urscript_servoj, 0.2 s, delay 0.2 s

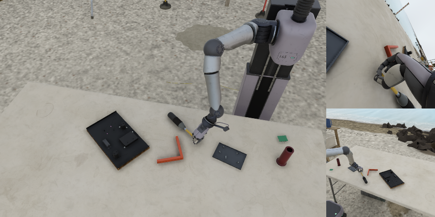R joints 99 47 22 92 36 42 -54, 480 -359 16, -5 -5 -100, 77 -64 0, 0, tips 15 34 90, 16 45 91, 5 37 57, -9 35 51. Torso joints 828. Base. Camera 1229 -364 1125, -64 -15 -76, -22 98 -1
servoj([1.7317, 0.8268, 0.3905, 1.6038, 0.6297, 0.7248, -0.9378])
rq_move(255)
set_thumb([0.015, 0.034, 0.090])
set_index([0.016, 0.045, 0.091])
set_middle([0.005, 0.037, 0.057])
set_ring([-0.009, 0.035, 0.051])
set_torso([0.828])
set_base([0.000, 0.000, 0.0000])

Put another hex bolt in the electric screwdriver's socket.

servoj([1.7207, 0.8273, 0.3926, 1.5961, 0.6203, 0.7213, -0.9307])
set_thumb([0.015, 0.035, 0.090])
set_index([0.016, 0.043, 0.090])
set_middle([0.005, 0.037, 0.058])
set_base([0.000, 0.000, -0.0001])
